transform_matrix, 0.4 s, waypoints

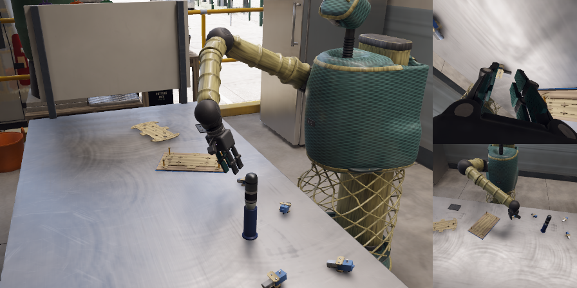R 647 207 89, -39 1 -92, 46 -86 -21, 34. Base. Camera 1143 1455 750, -30 -87 -39, -94 33 -1
matrix: 0.799 0.459 -0.388 0.647 0.503 -0.864 0.013 0.207 -0.329 -0.206 -0.922 0.089; gripper: 0.034
base: 0.000 0.000 0.000

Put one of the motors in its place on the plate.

matrix: 0.788 0.466 -0.402 0.646 0.520 -0.854 0.029 0.224 -0.330 -0.232 -0.915 0.069
